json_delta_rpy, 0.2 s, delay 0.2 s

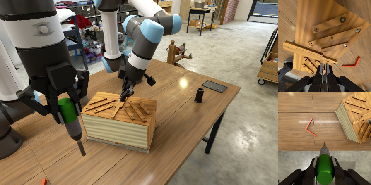R 554 -232 395, 1 0 -100, 0 100 0, 31. L 440 17 246, -28 -30 -91, 79 -61 -4, 6. Camera 854 -306 619, -58 58 -57, 72 69 -3

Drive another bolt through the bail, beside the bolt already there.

{"right": {"position": {"x": 0.0, "y": -0.1, "z": 0.0}, "grip": 0.25}, "left": {"position": {"x": -0.8, "y": -5.3, "z": -8.7}, "rotation": {"roll": -0.2, "pitch": -0.5, "yaw": -1.5}, "grip": 0.00}}
